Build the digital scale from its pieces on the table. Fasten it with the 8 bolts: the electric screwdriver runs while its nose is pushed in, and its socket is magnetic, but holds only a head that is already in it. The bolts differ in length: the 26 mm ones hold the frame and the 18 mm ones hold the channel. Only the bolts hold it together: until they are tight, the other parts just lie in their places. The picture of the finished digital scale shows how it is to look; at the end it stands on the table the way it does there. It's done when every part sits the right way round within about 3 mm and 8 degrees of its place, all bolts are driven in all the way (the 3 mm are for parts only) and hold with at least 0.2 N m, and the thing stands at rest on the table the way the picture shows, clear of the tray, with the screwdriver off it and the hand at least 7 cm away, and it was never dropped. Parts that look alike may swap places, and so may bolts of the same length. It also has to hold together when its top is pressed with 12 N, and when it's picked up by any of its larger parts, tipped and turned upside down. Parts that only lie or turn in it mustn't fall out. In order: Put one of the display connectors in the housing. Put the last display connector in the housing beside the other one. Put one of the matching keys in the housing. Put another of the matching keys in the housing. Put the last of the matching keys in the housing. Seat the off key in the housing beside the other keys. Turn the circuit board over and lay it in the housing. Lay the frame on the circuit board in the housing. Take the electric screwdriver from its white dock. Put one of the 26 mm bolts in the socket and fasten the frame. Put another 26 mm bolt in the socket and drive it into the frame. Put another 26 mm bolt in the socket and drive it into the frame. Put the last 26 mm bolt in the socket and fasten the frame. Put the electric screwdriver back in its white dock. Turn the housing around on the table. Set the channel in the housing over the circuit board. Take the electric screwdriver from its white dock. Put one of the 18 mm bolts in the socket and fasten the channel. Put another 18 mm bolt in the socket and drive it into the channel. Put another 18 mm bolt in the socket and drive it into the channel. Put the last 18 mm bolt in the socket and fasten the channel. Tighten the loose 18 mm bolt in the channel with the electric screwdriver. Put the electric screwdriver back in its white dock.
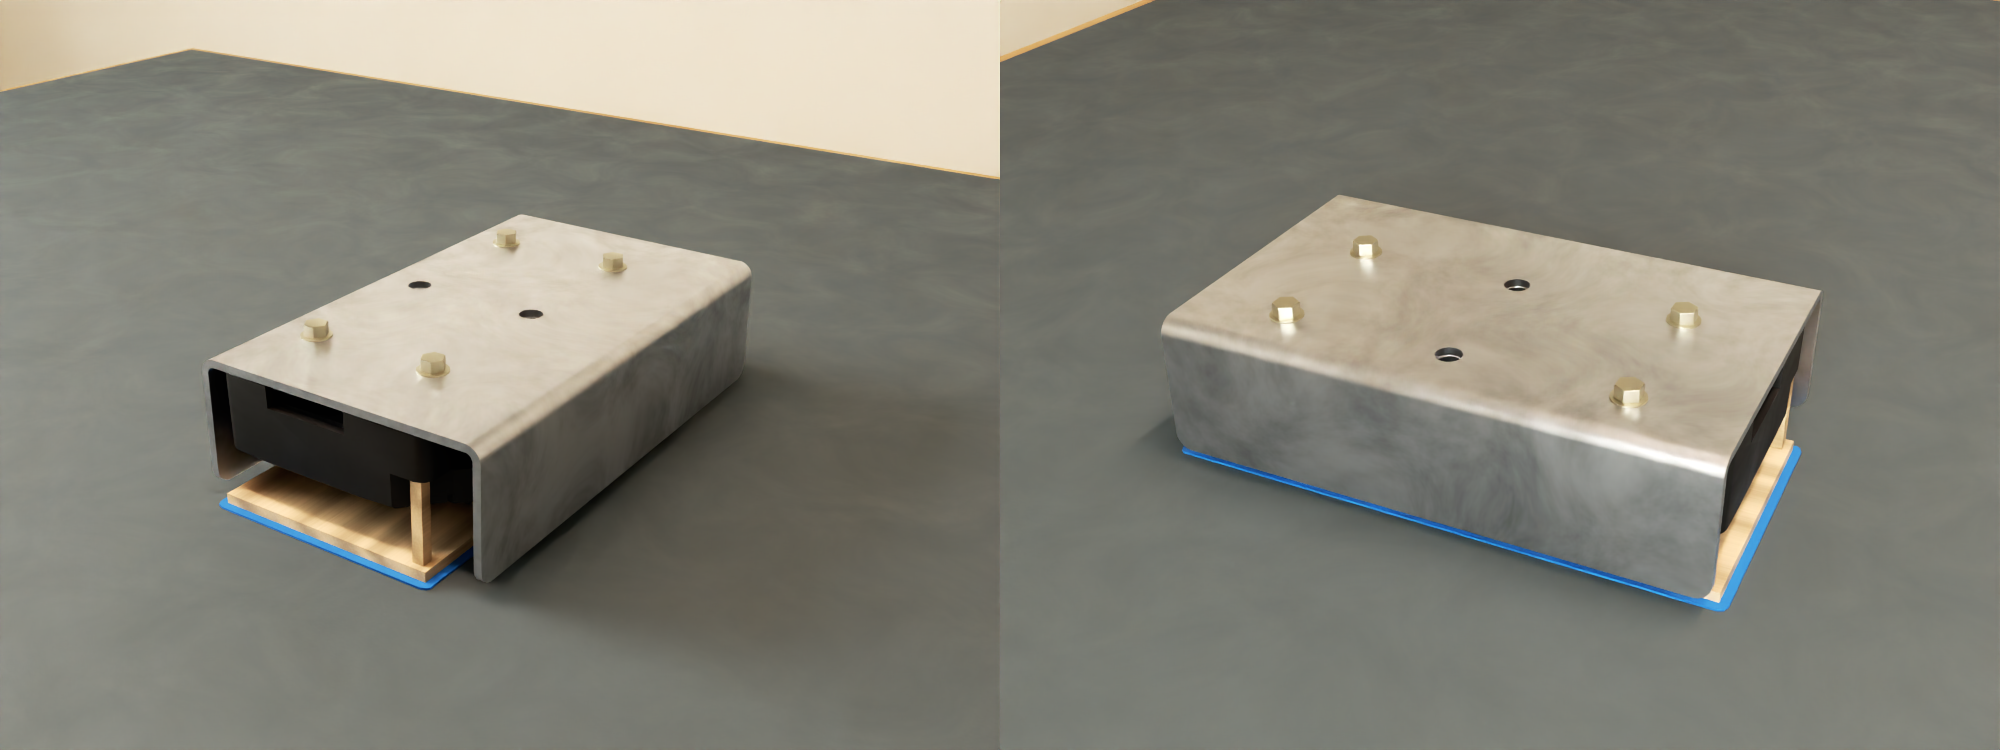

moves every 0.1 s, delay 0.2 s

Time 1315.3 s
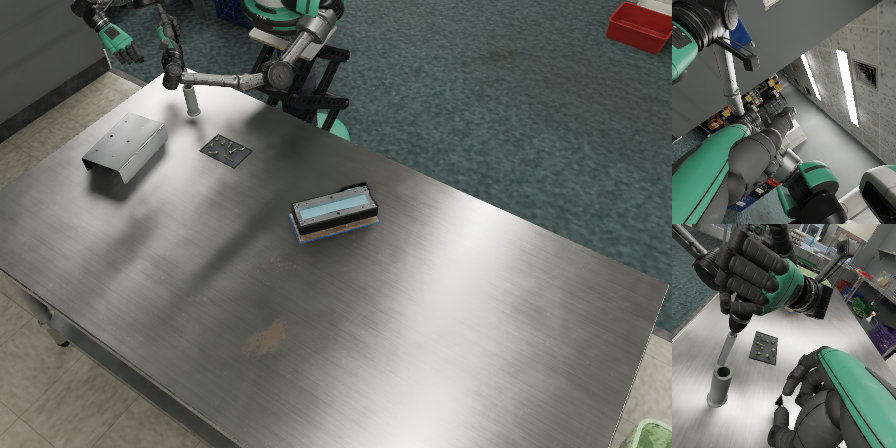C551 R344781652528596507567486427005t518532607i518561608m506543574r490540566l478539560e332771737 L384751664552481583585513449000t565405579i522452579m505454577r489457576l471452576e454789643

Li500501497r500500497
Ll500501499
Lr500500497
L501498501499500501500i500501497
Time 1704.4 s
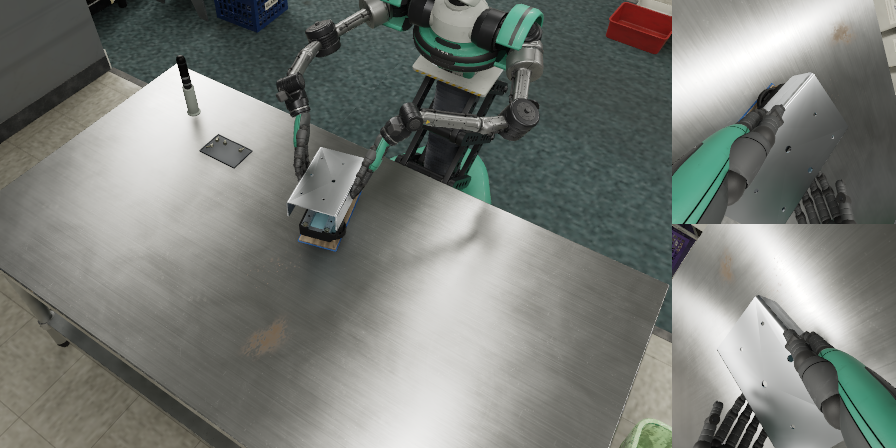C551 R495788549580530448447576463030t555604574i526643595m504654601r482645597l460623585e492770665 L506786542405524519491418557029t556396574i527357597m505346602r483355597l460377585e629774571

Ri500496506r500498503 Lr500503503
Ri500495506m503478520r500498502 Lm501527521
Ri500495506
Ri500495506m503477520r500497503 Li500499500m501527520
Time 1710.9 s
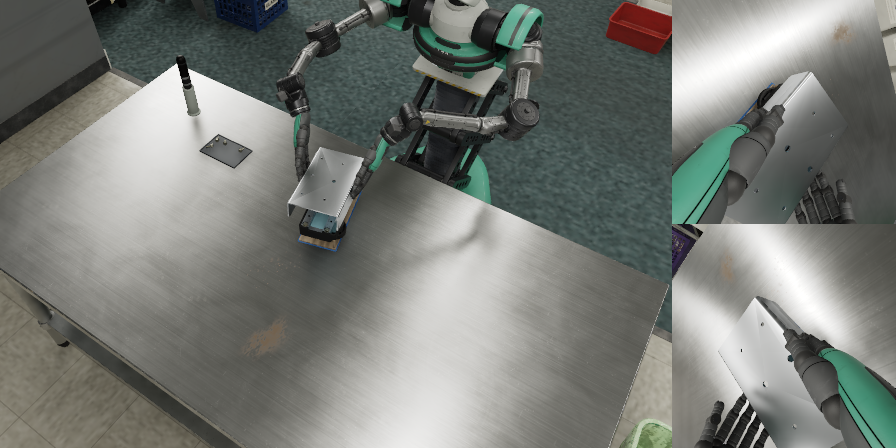C551 R495788549580530448447576462030t555604574i527644597m505654601r482646596l460623585e492770665 L506786543405524519491418557030t556396574i527356596m503346601r482355598l460377585e629774571

Ri500495505m501479519
Rr500498502 Lm504527521
Ri500496504m501478519
Ri500495505r501498503 Li499500501
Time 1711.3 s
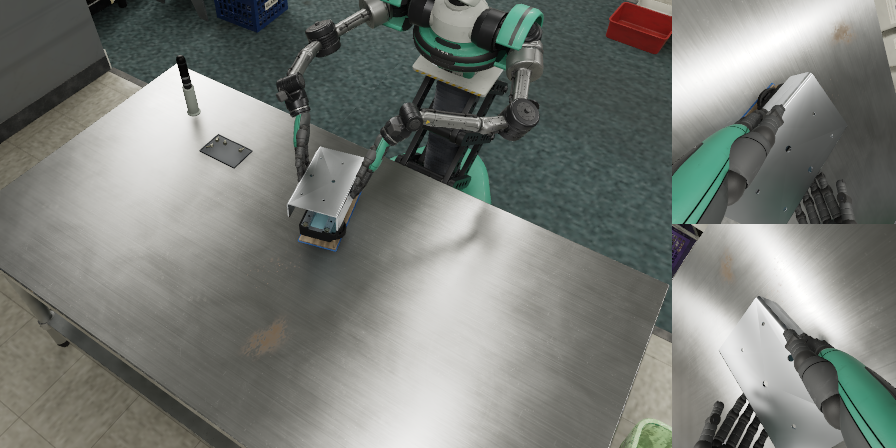C551 R495788549580530448447576462030t555604574i527644596m504654601r482646596l460623585e492770665 L506786543405524519491418557029t556396574i527357597m504347602r482356598l460377585e629774571

hold
Ri500494506 Li499500500
Rm501478519
hold
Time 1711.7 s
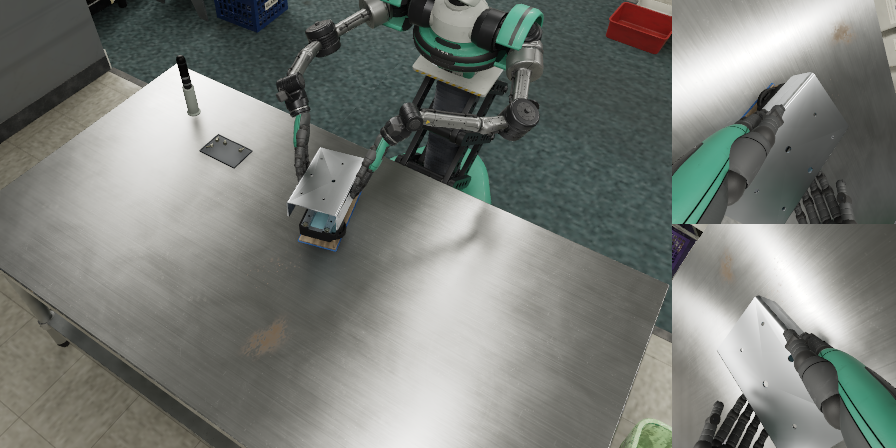C551 R495788549580530448447576462030t555604574i527644596m504654601r482646597l460623585e492770665 L506786543405524519491418557030t556396574i526356597m505347602r483355598l460377585e629774571

Rm501478519 Lr500502502
Ri500494506 Li500501500m502526521
Rm501477519
Ri500494507 Li501500500
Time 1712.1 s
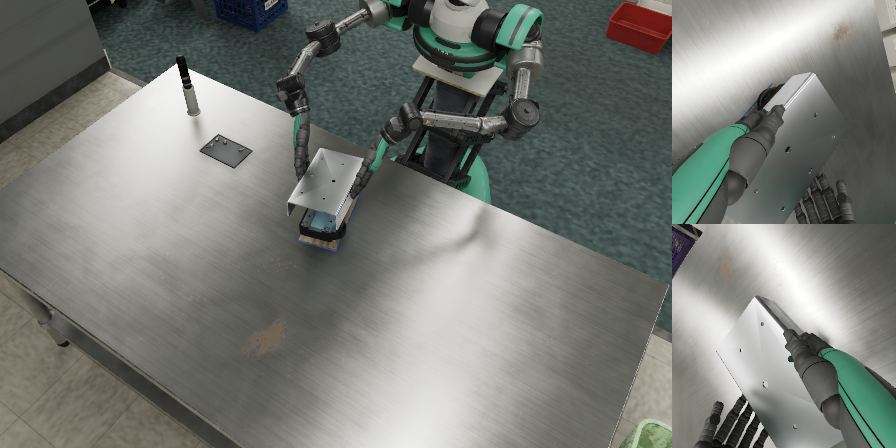C551 R495788549580530448447576463030t555604574i526643596m504654602r482645597l460623585e492770665 L506786542405524519491418557030t556396574i526356597m505347602r483355597l460377585e629774571

Ri500494507r500499501
hold
R515498497i501495505 L493496509i500501501r499503503
R518501496498494495500r501498501 L496500508502503507500i500501502r499503504
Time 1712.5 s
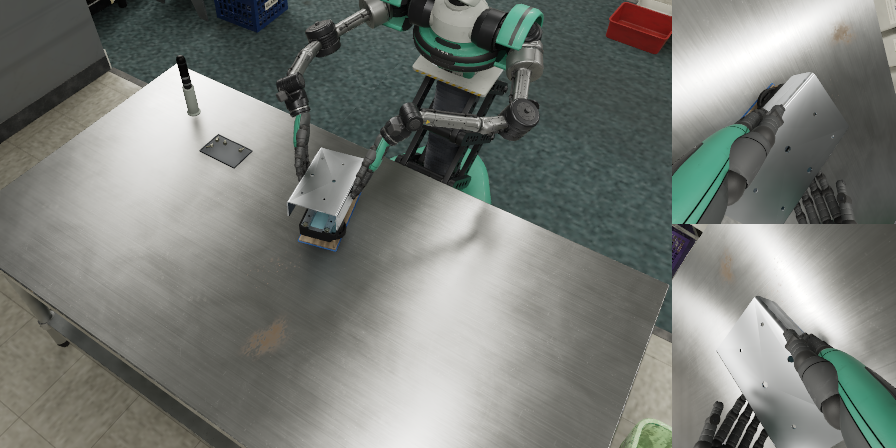C551 R495788549580530448447576463029t555604574i526643597m504653602r482645597l460623585e492770665 L506786542405524519491418557030t556396574i527356596m505346601r483355597l460377585e629774571

R520505494499493495500 L499503506503502507500
R521507494 L501506505
R519509494499494495500r500497503 L500506505503503507500
R516511496m501479518r500498502 L496508506r500502503
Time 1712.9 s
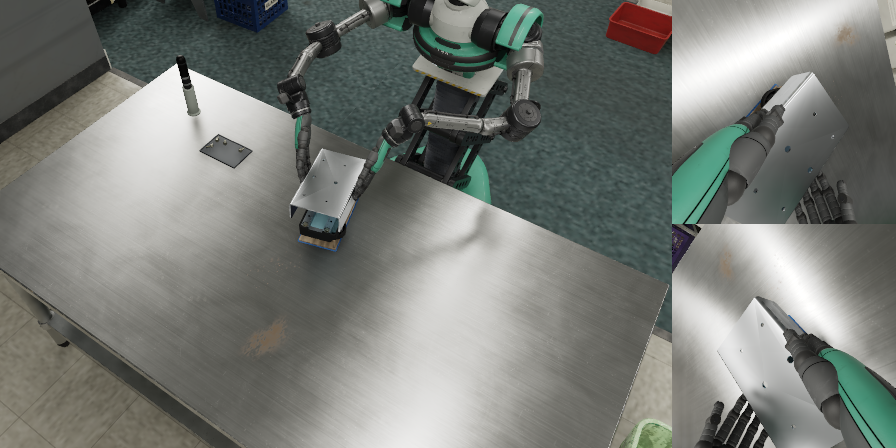C551 R496790548581531450448577462029t555604574i527643598m504653602r483644597l460623585e493771664 L509788542404523517490418556030t556396574i527356597m504346601r482355597l460377585e632776571

R513512498i500496504r500498502 L494509507
R512513498 L494511508r499501502
R511514498r500499502 L494512507i500501500r500502502
R511514498 L494511507
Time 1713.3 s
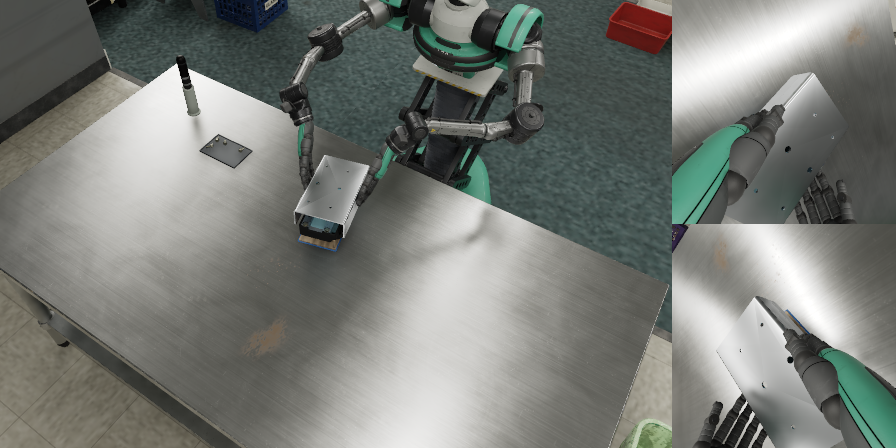C551 R498796548582531451449577462028t555604574i527642598m504652603r483643598l460623585e494773663 L511794541404523517490417554030t556396574i527356597m504347602r482355598l460377585e634779571

R511514498m502480517r500498503 L494511507i500500499r500501501
R512513498r500500501 L493509506m502524519
R512510498i501497504m502481516 L493508506i501498497m502523518r500500499
Rr499501500 Li501498496r500500498
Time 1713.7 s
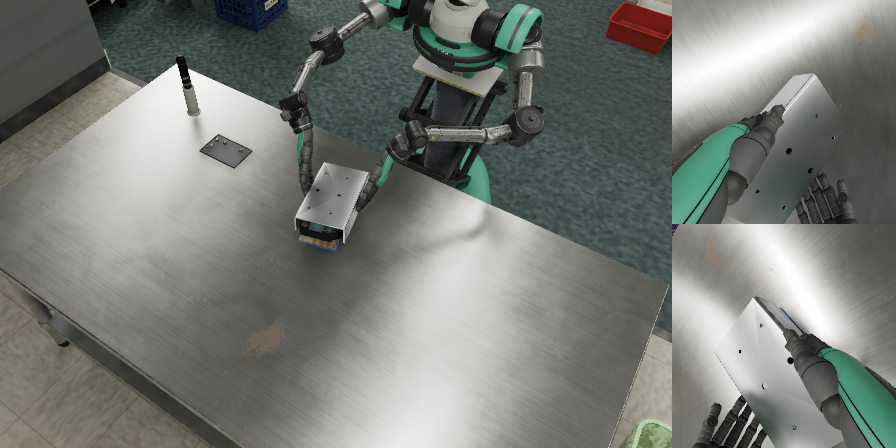C551 R497804548582531452449577462028t555604574i526642598m504652603r483643599l460623585e495777663 L511801541404522518491417555027t556396574i526359600m504349604r482357601l460377585e635782572

Ri501498503r500499502 Li501498495m502522517r500499498
Rm501482516r499500500 Li500497494m502521517r500499497
Ri500497504m501482515r500498502 Li500497495r500499496
Ri500495505r500499501 L492495507i500499500m502520516r500498495
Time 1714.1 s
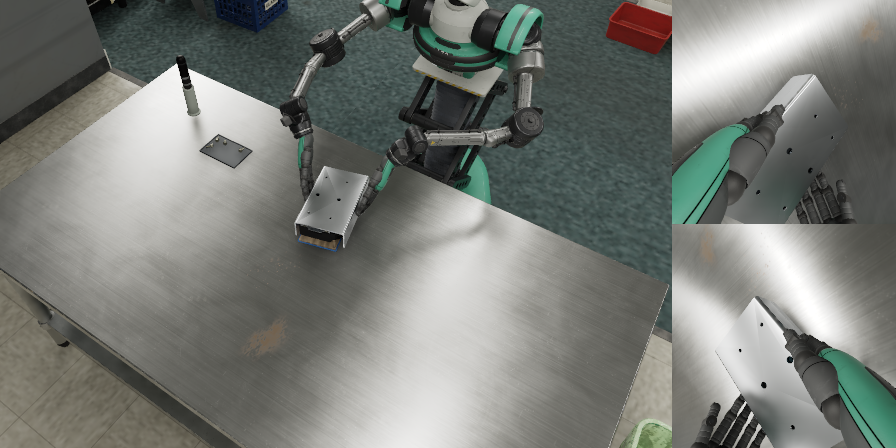C551 R497806548582530452449577462029t555604574i527643598m505652603r482644599l460623585e495777663 L511804541404522518491417554028t556396574i527358598m504349604r482358601l460377585e635783572

Ri500494506r500499500 Li500502503r499498495
Ri500498501m502483514r500501498 Li500501502m502520517
Ri500500499 Lr500499501
hold
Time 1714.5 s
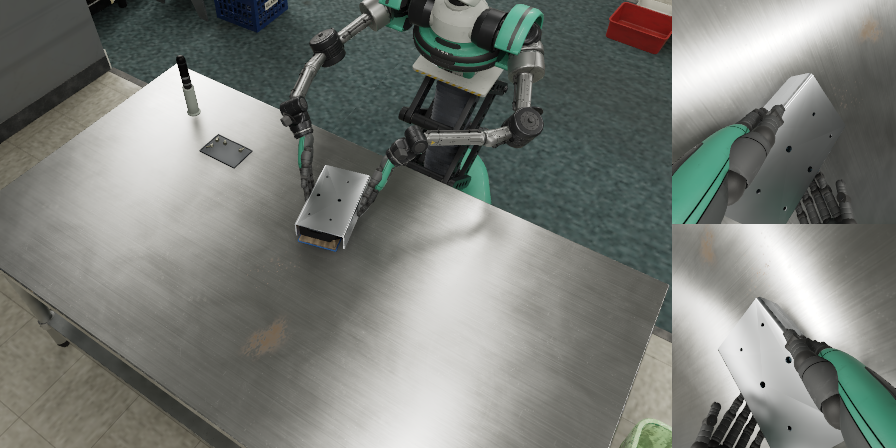C551 R497806548582530452449577462027t555604574i527641600m504651605r482643599l460623585e495777663 L511804541404522518491417554029t556396574i527357597m504346602r482355595l460377585e635783572

R511497498i501500498m502485513 Lm503522519r501501503
Ri501500498m502485513
Ri501500498m502486513 Lm503523519
Ri500500498m502486513 Lr500503503
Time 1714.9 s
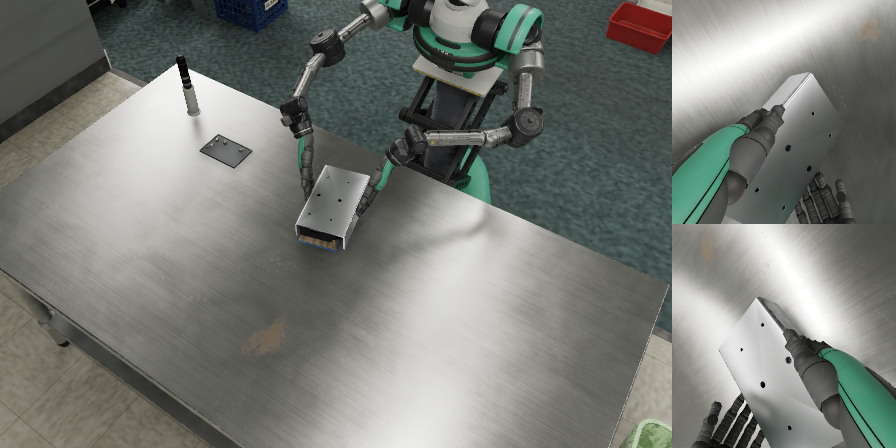C551 R497806548582530452449578462028t555604574i527642599m504651604r482645597l460623585e495778663 L511804541404522518491417554030t556396574i527356596m504346601r482354596l460377585e635783573

Ri500499498m502486513 Lm502523519r500504503
Ri500500498 Lr500502502
Rm502485514 Lr500499499
Ri501501497 Lm502521517r500499499
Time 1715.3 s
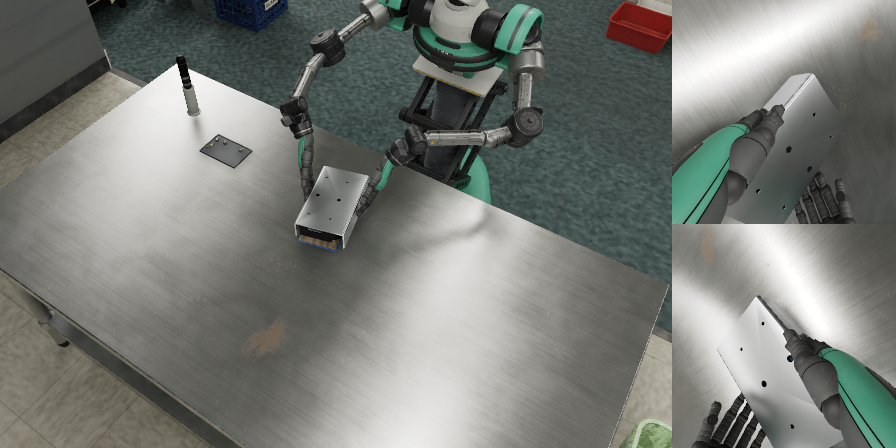C551 R498806548582530452450578462030t555604574i527644596m504654602r482645597l460623585e495778663 L511804541404522518491417554029t556396574i527356596m505348603r483356599l460377585e635783573

Ri501502496m502484515
Ri501498502r501499502 Lm501520517
Ri500501500m503483516
Ri499498505m503482517
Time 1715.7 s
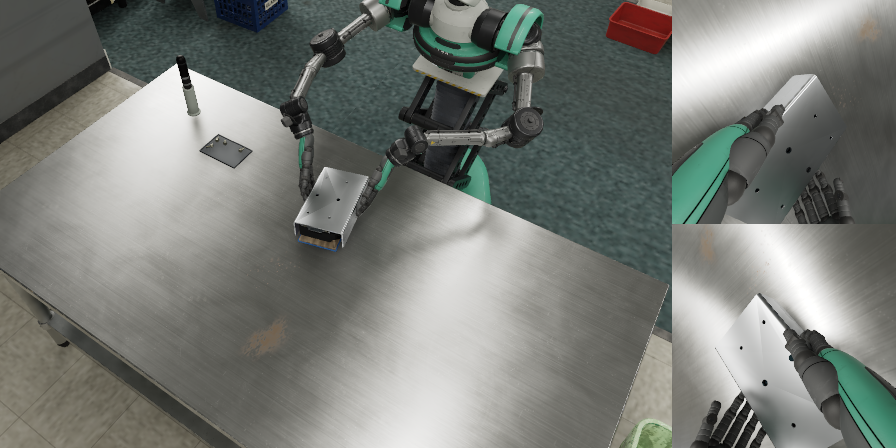C551 R498807548583530452450578462031t555604574i527645592m503655600r482646596l460623585e496778663 L511804541404521518492417555029t556396574i527356596m506348603r482355598l460377585e635783572

Lm500520517
Ri499497505m503481517r501498502 Lm500519517
Ri500498503m504481517
Ri500497504m504481517
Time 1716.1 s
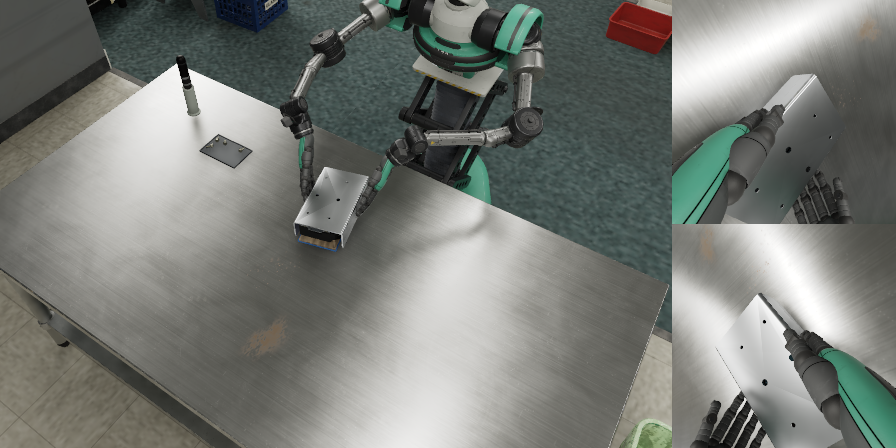C551 R498807548583530452450578462031t555604574i527645594m503655600r482646597l460623585e496778663 L511804541404521518492417555030t556396574i527356596m505347602r482355597l460377585e635783573

Lm500520518
hold
Lm501520517
Ri499498502r500499501 Lr500501502
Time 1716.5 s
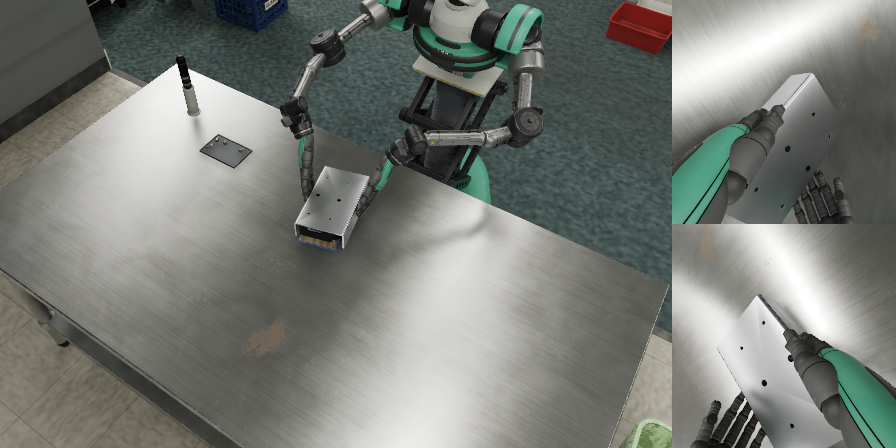C551 R498807548583530452450578462030t555604574i527644596m504654602r483645597l460623585e496778663 L511804541404521518492417554030t556396574i527356596m504346601r482355597l460377585e635783573

hold
Ri499497503 Lm502521518r500501501
Rm504481516r499499502 Lr500501501
hold
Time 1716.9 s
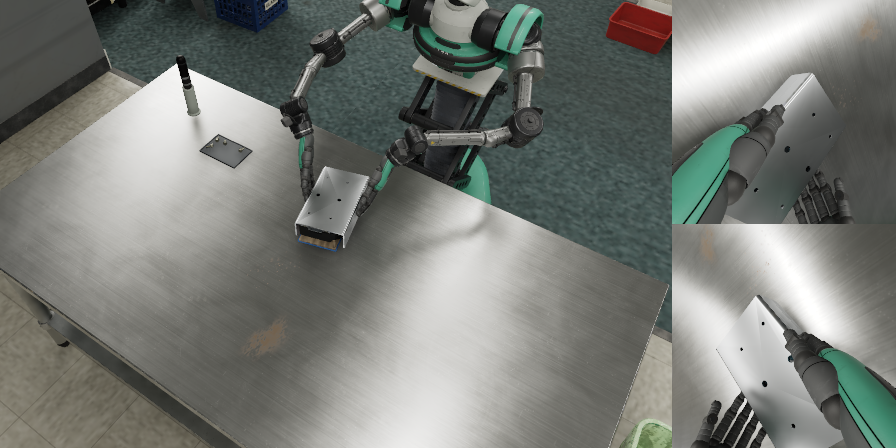C551 R498806548583530452450578462030t555604574i527644596m504654602r483645597l460623585e496778663 L511804541404521518492417554030t556396574i527356596m503346601r482354597l460377585e635783573

Ri499497503 Lr500501500
Ri499497503m504482516r500499501 Lm503521518r500502501
Rm503482516
Ri499497503r500499501 Lr500502502
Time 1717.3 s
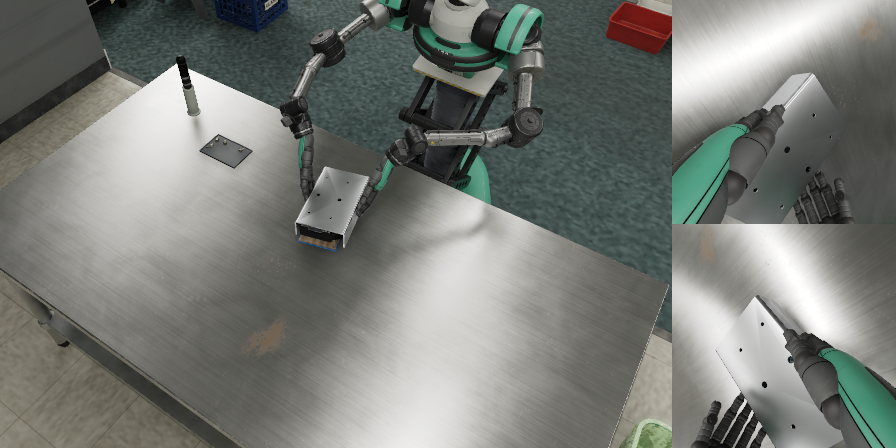C551 R498806548582530452450578462029t555604574i527643597m504653602r482645598l460623585e495778663 L511804541404522518491417554030t556396574i527356596m504346601r482355597l460377585e635783573

Ri499497504r500500499
Ri499498503m503483515
Rr500501498 Lr500502503
Rm503484514
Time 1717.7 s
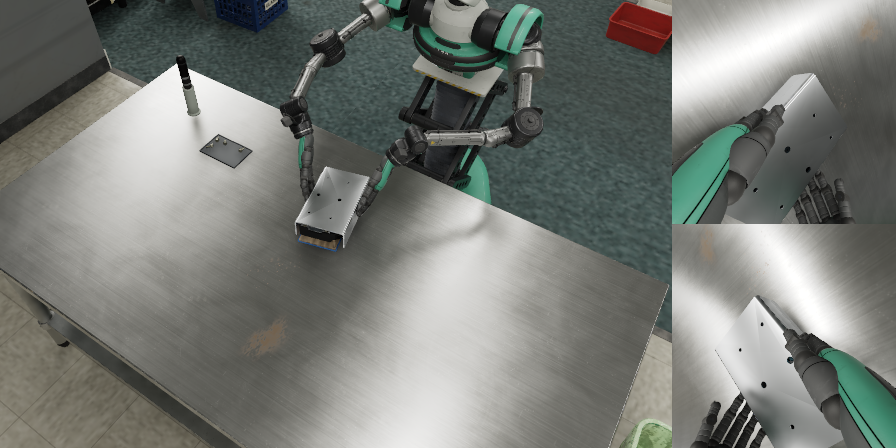C551 R498807548582530452450578462029t555604574i527643598m504652603r482643600l460623585e495778663 L511804541404522518491417555030t556396574i527356596m504346601r483355597l460377585e635783572

Ri499498502r500501497
Rr500501497 Lr500501502
Rm503485514r500502496
Rr500503494
Rr500503493 Lm502522519r499500500
R510497498i499498502r500504493 L494496506r500501501
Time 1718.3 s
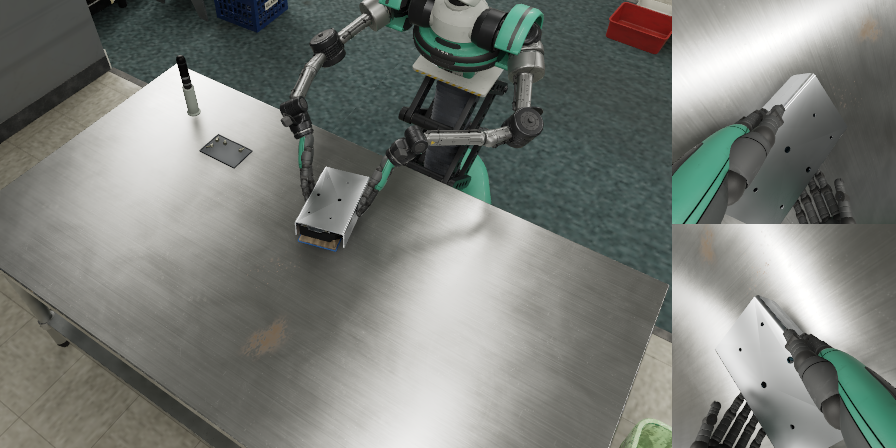C551 R498806548582530452450578462029t555604574i527643597m504653603r482644599l460623585e495778663 L511804541404522518491417554030t556396574i527356596m504346602r483355597l460377585e635783572

R509498498r500502496 L494498506r500501501
R508500499m503484515r500498503 L495499505
R507500499r500498504 L497500505m502521518
R504499500i499497503r500498504 L500499504
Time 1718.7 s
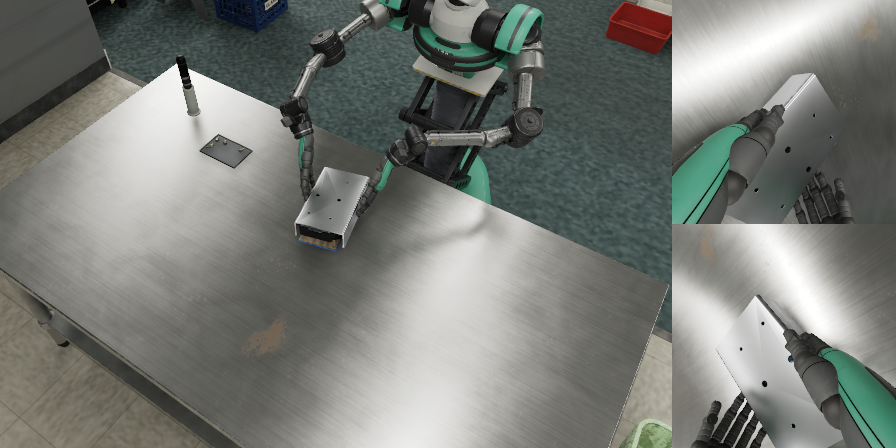C551 R498807548583530452450578462030t555604574i527644596m504654602r482648592l460623585e496778663 L511805541404521518492417554030t556396574i527356596m504347602r482355598l460377585e635784573

R500498501m503484514r500499502 L504497503e508500499
R498497502i499498503m503485513 L506495501r500500499
R496495503i500501500 L507494501m501514511
R496491503i501502498 L506491501m501510507
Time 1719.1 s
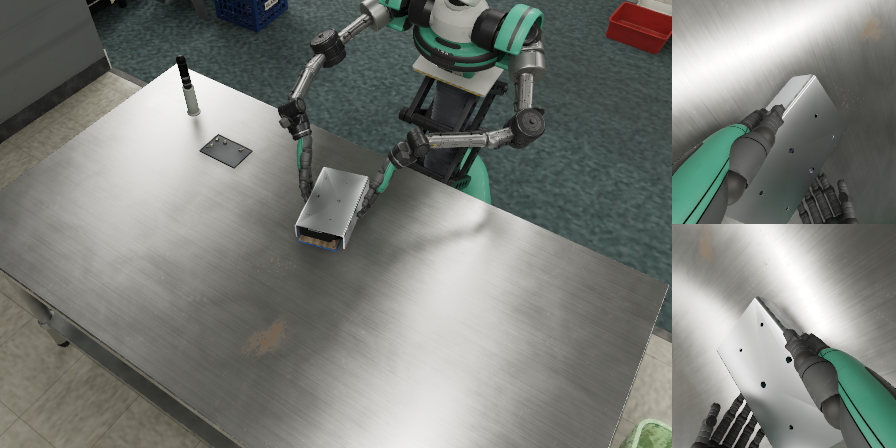C551 R496808548583529453451578461027t555604574i526641599m505650606r482645597l460623585e496778663 L513805541404520519493416554026t556396574i527356596m505354610r482356598l460377585e639783572

R496486502 L505486500m500507505
R497478502m500495504 L503478499m499505503
R499469502m499499501 L502470499m499499499
R499465501m499501499 L501466500m499496497
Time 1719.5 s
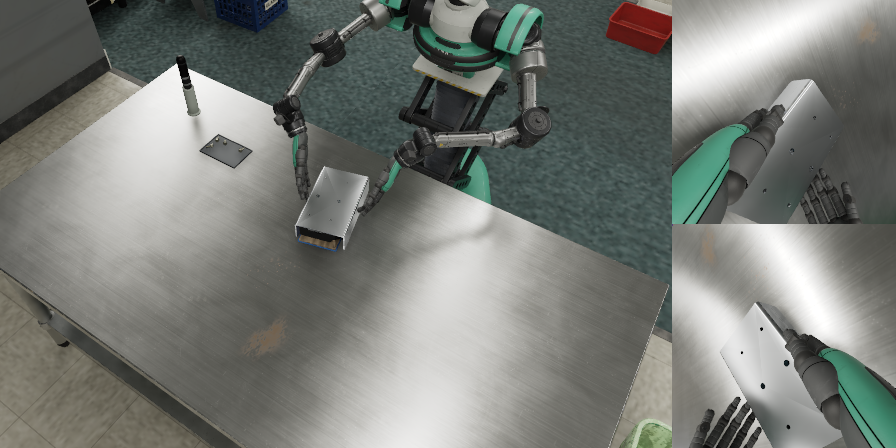C551 R493804550584527453452578460024t555604574i526643597m507643612r482645598l460623585e495776662 L516801541404518520495416554022t556396574i527356596m506361615r482356597l460377585e641782572

R498466501m498506494e496483498 L502467500m499486489
R499475500m498509492 L501475500m499487488
R499488500m499508492 Lm500492492
Rm499506494 L500497500m500496495
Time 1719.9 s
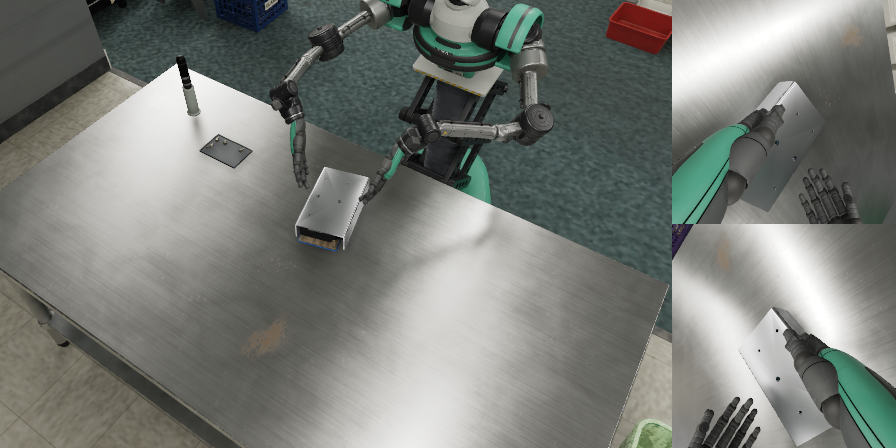C551 R493790550584527454453578459025t555604574i527643597m505646609r482645598l460623585e494770662 L517787540404517520496416554027t556396574i527356596m505353609r482356597l460377585e640778570

Rm500503497 Lm500498498
hold
hold
hold
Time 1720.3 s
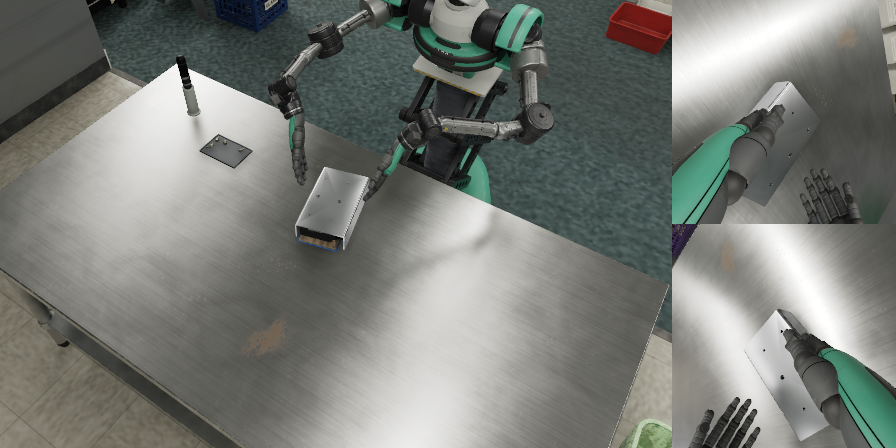C551 R493788550585527454453578459029t555604574i527643597m504654602r482645598l460623585e494769662 L517786540404517521496416554030t556396574i527356596m504346602r482356597l460377585e640778570

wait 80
Li500501501
Lt501500501i499508507m500503503r500500501
Lt504502502i498528516m500519513r501509508l501503503
Lt506505504i497549512m500545517r502532517l503516511
Lt503504503i497549500m500554507r503550511l506537512
Lt507506504i498530494m500542497r503549498l507544503
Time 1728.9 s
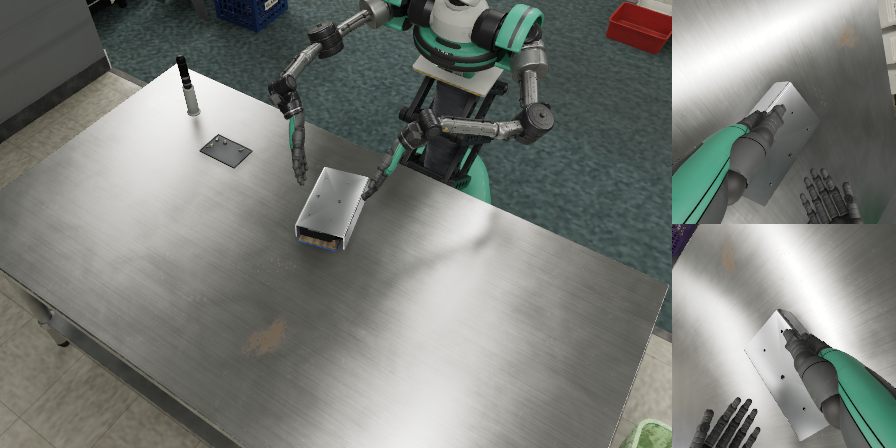C551 R493788550585527454453578459029t555604574i527643597m504653602r482645598l460623585e494769662 L517786540404517521497416554014t559398575i525377610m504360613r483362604l461380588e640778570

Lt499501502m500522494r502532493l504532496
Lt504503501i500505498m500509497l502515495
Lt503503501i500503498m500505497r500505498l501506497
Lt503503501r500502499
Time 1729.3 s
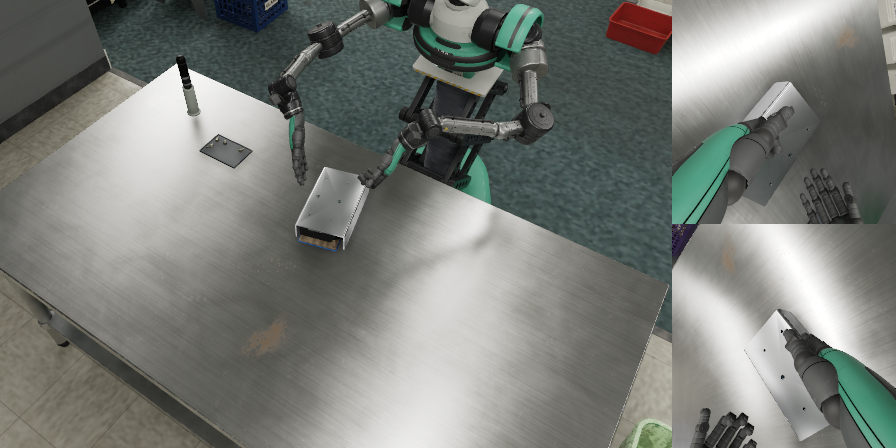C551 R493788550585527454453578459029t555604574i527643597m504653602r482645598l460623585e494769662 L517786540404517521497416554000t562402580i523417607m504412614r487419607l468427594e640778570

Lt500501500
Rt506496502i499498503m500497503 Ll500501499
Rt521476515i495488512m499474518r500486512l500497504
Rt519447533i491475521m499421518r503439522l503472518
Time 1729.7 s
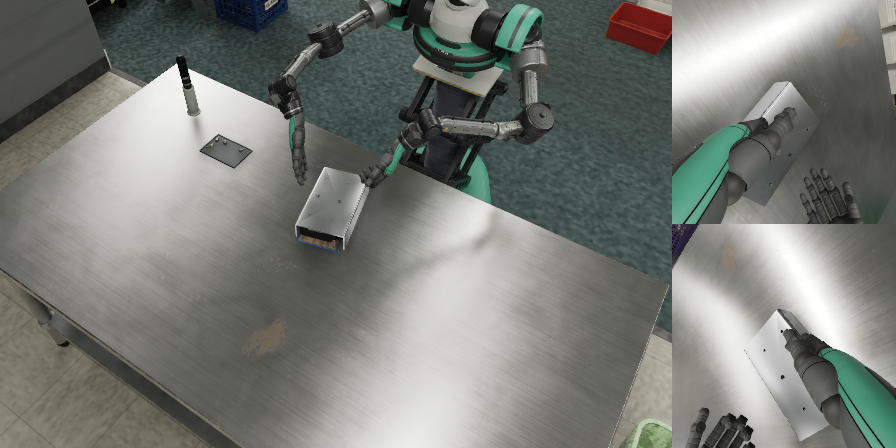C551 R493788550585527454453578459030t555604574i527643597m504653602r482645598l460623585e494769662 L517786540404517521497416554000t564405580i523420605m505416611r487422606l469431592e640778570

Rt492421544i491468521m501400480r506405495l513432510
Rt447411534i494475514m503426451r507418459l518424477
Rt447437516r509460453l511450460
Rt463466501m501496482r502493473l508486467
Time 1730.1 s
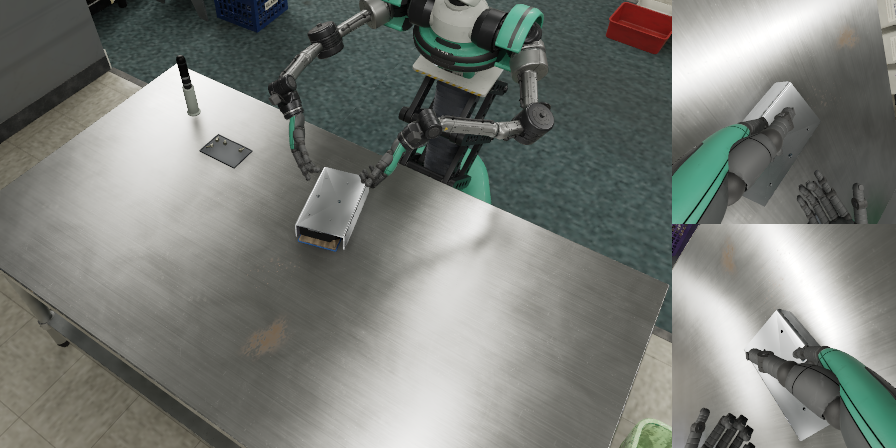C551 R493788550585526454453578459032t567538616i517614620m505556605r484560609l469570602e494769662 L517786540404517521497416554000t564405580i523420605m505416611r487422606l469432591e640778570

Rt487486497r499499489l504500486
Rt494494498r500500494l501501494
Rt495498499l501500498
R501499501t496501501i500498501 Li500505498m500505498r501505498l500504498
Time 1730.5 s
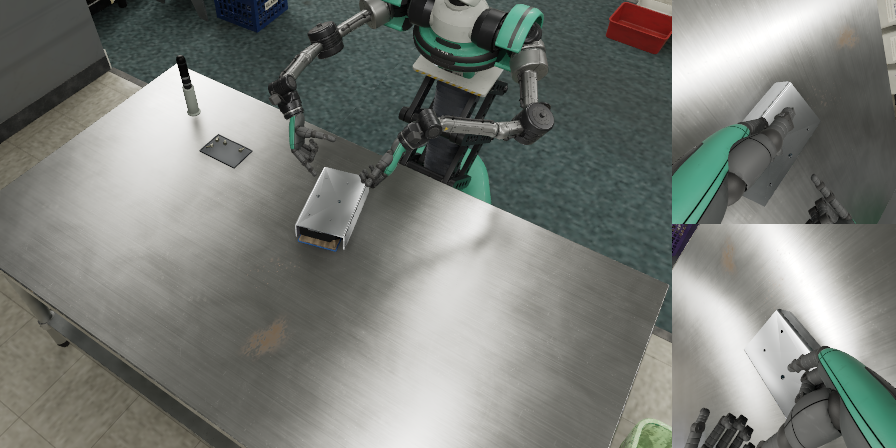C551 R493788550585527454453578459071t519489623i515606624m506544575r490540568l478539561e494769662 L517786540404517521497416554000t564405580i523420605m505416611r487422606l469432591e640778570

R499492506502500501500 L499493504497503502500i499517489m500520488r501518488l502514490
R497482513504499503500 L498485510492507504500i499521482m500524480r501523480l502517484
R497476518506499504500 L497478516487512507500i500503498m500504498r500503498l500502498e507496499
R496477520506499504500t500504501i500496501 L495472521484515510500t499499500i501500500m501500500r500500501l500500501
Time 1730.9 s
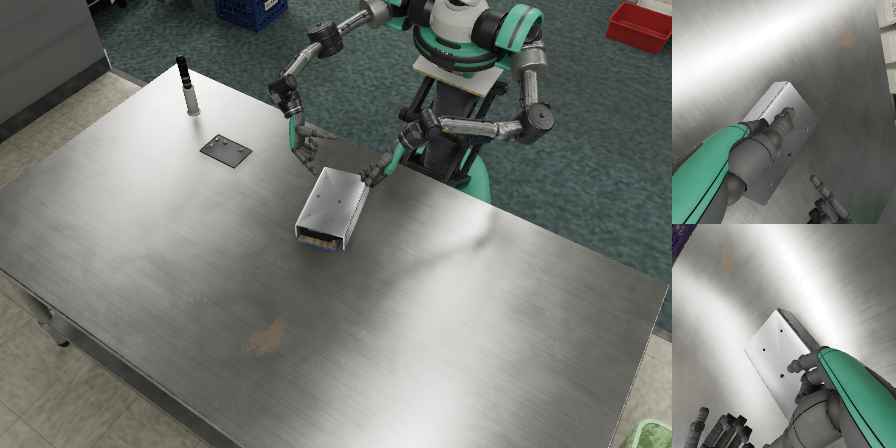C551 R492786551584528454452579461070t515489623i515604624m506544575r490540566l479539560e492767663 L516784541404516523500418557000t564405580i522432597m504430603r487435598l470442584e641777570

R496483516505498504500t500509501i500490501 L495469523483516512500i501496504m501495505r500495505l499496504
R496491510504498503500t500513501i500486499 L495470523484515513500t500499500i500493505m500492506r500492505l499494505
R496495506503499502500i500488494 L496474519487513512500t501500500i500487509m500487508r499487508l499491506
R496497505503499501500i500489487 L497478515489510511500i500488506m500487506l499491507
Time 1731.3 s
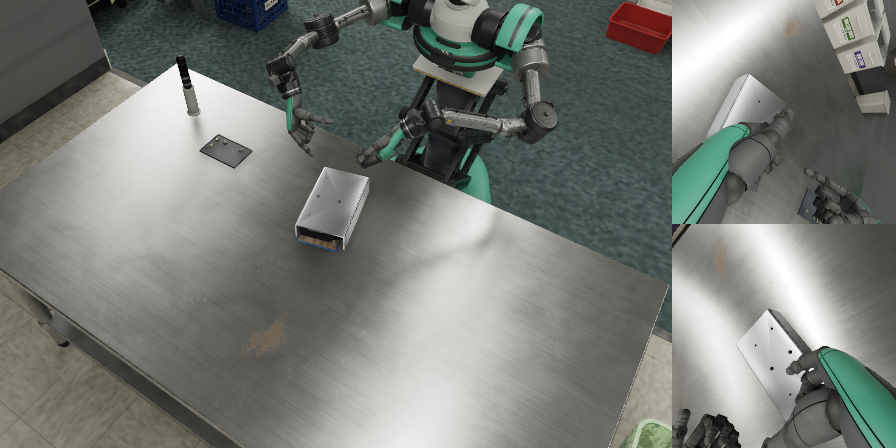C551 R490778559583537459448578466060t515495624i515596626m506544575r490540566l479539560e490763666 L514771551409510541525436572000t563404580i523434595m505433601r488437596l470443583e643777570

R497497505502499501500t500502497i501489484 L497481514491508510500i500492504m500490504r499492504l499494504
R497498504502499502500t500506492i501490489 L497483513492507510500l499496502
R496499504502499502500t501511484i501490495 L496483513492508511500
R497499504502500501500t501510484i501490499 L496482515491508513500
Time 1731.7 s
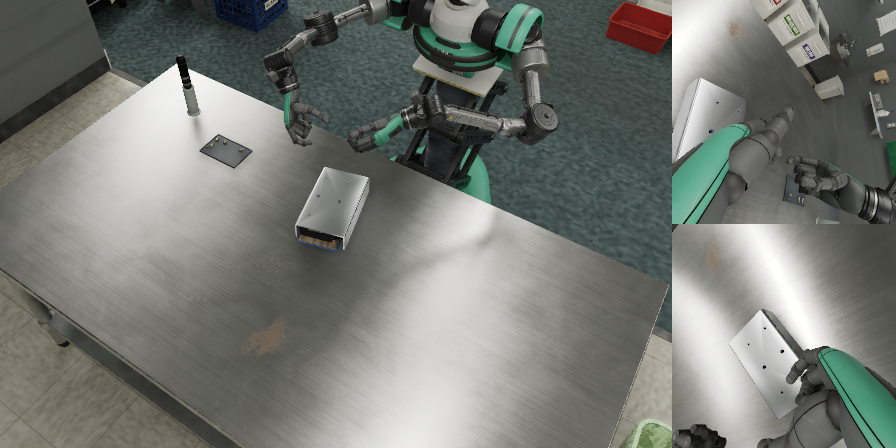C551 R489777561583540461447578468041t515505624i516578610m506544575r490540566l479539560e490761666 L513762558415504552545454576000t564404580i523421604m505417610r486424605l469433591e643779570

R496499504503500502500t500509489i501488500 L495478518490509516500
R495500505503499502500t501509496i501495500 L494474522489510520500
R492505505504499503500t501511499i501495500 L494472522489510522500
R489512505506499504500t501510500 L493473521490509522500
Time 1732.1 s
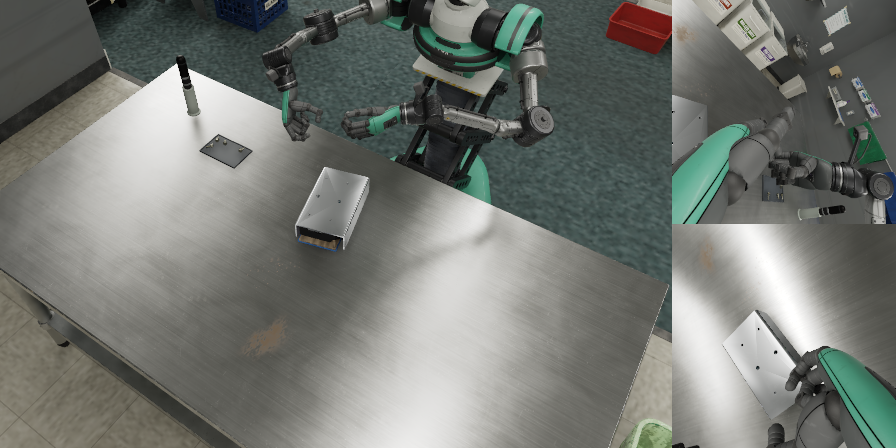C551 R487777563582544463445578471021t516518607i517565608m506544574r490540566l479539560e490759665 L511753566423495563563477574000t564404580i523420605m505416611r486422605l468431591e639784572

R487516505506498504500t501508500 L494477518492507519500
R487517504506498504500t500499499i500497499m500500499l500500499 L497483514495506515500
R491511503504499503500t500505497i501490496m500500497r500500498l500500498 L499490508497504509500
Rt501511494i503485492m500500497r500500497l501500497 L500496503
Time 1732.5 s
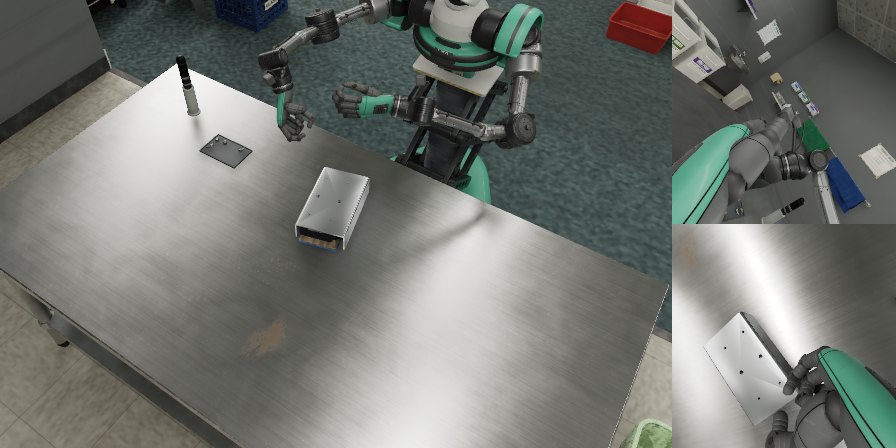C551 R481783565580551469441577476008t518530607i518562608m506544574r490540566l479539560e493758662 L509742575434484574574508567000t564404580i523420605m505416611r486422605l468431591e629793579

Rt501513494m500500497r500500497
Rt500496503i498509504m500500503r500500502l500500502
R500500500t500495503m500500503r500500502l500500502
Rt500495504
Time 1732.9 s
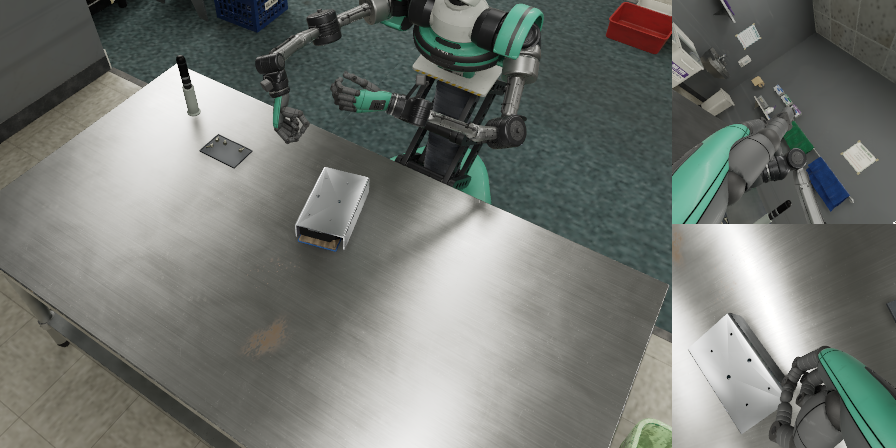C551 R480784566579553471440577477000t518538602i522550602m506544571r490540563l479539557e493758661 L509740576437482576575513565000t564404580i523420605m505416611r486422605l468431591e627794580

Rr500500501l500500501 B500499500
B500494500
B500488500
B500482501
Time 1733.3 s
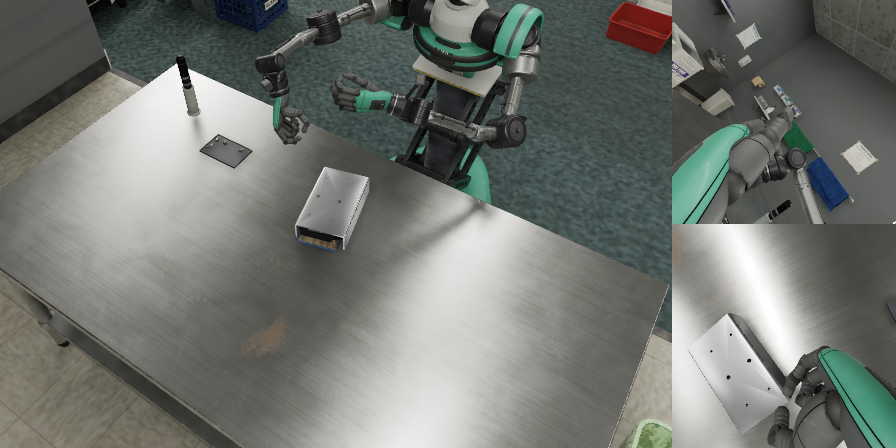C551 R480785566579554471440577477005t518533606i518562608m506544574r490540566l479539559e492758662 L509740576437481576575513565000t564404580i523420605m505416611r486422605l468431591e626794580

B500476501
B500470500
B501465500
B501459501
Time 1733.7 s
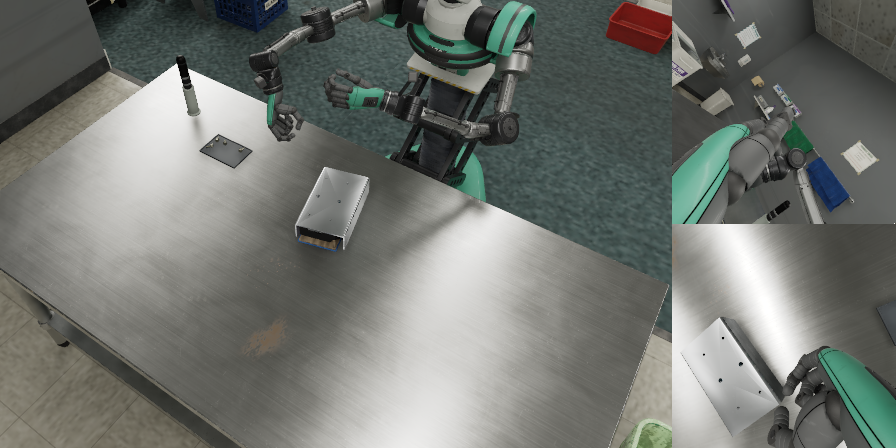C551 R473785570579554471440577477005t518533606i518562608m506544574r490540566l479539560e484758668 L501740581437482575575513565000t564404580i523420605m505416611r486422605l468431591e618794586

B500454501
B500450501
B501446501
B501442501
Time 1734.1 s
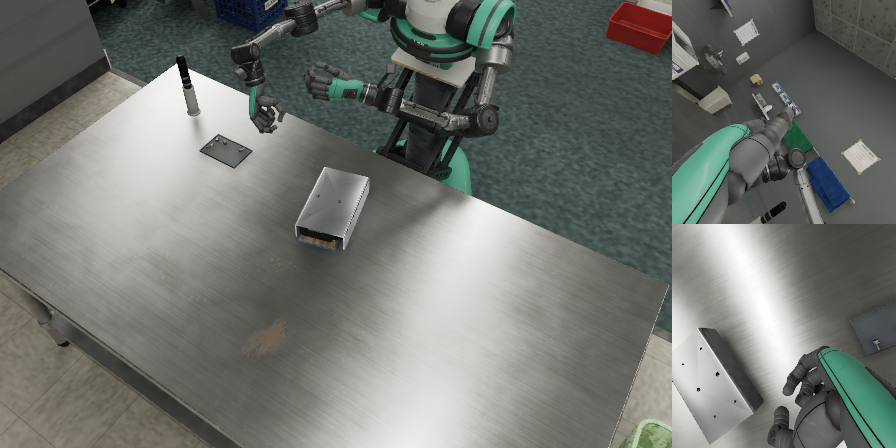C551 R457785581579553471440577477005t518533606i518562608m506544574r490540566l479539560e467758678 L486740591437482575575513565000t564404580i523420605m505416611r486422605l468431591e602794597

B501438501
B501436501
B500434502
B500433502
